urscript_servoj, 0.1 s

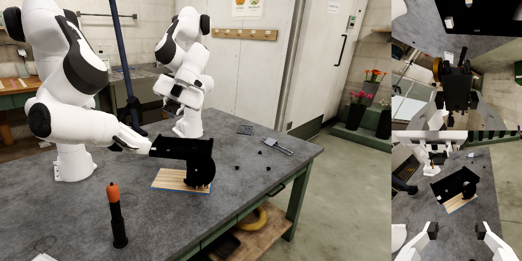R joints -10 3 1 122 53 93 60, 532 -264 347, -26 85 -46, 96 19 -19, 56. L joints 36 -10 11 135 53 29 -48, 433 -64 361, 10 -64 -76, 83 48 -29, 36. Camera 1132 -550 649, -69 60 -41, 65 76 2
servoj([-0.1696, 0.0468, 0.0100, 2.1326, 0.9278, 1.6227, 1.0441]) # right
rq_move(78) # right
servoj([0.6313, -0.1661, 0.1845, 2.3534, 0.9170, 0.5094, -0.8465]) # left
rq_move(139) # left

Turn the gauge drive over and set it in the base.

servoj([-0.1505, 0.0293, 0.0195, 2.1103, 0.7466, 1.5077, 1.0225]) # right
servoj([0.5688, -0.1642, 0.2639, 2.3825, 0.5520, 0.5735, -0.4973]) # left
rq_move(170) # left
